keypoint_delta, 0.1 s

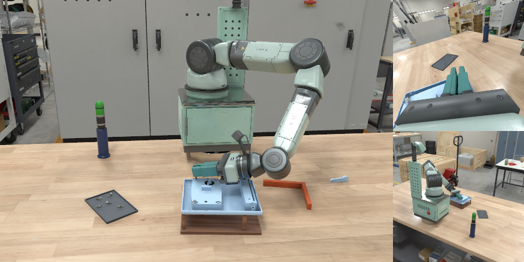R 8 464 920, -94 23 26, 27 -1 96, 7. Camera 573, 0 35 94, 100 -1 0

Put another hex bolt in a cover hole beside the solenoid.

R500505500501500504499500496
